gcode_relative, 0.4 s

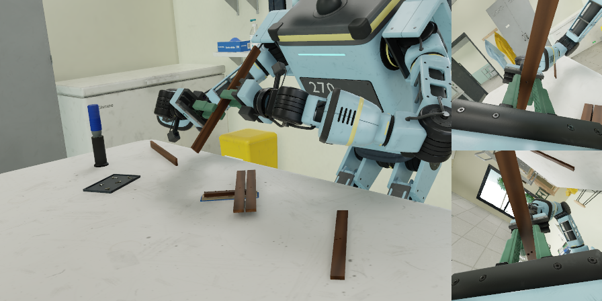R 546 -12 220, -1 100 0, -70 -1 -71, 23. L 516 10 249, -1 -100 1, -70 0 -72, 23. Base. Camera 1343 1047 453, -59 -77 -24, -78 63 -8

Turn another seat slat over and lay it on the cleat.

T1 G91 G1 X-0.3 Y0.0 Z-0.4 A-0.1 B0.4 C0.1 S42.9
T2 G91 G1 X0.0 Y0.0 Z0.0 A0.0 B0.0 C0.0 S0.2
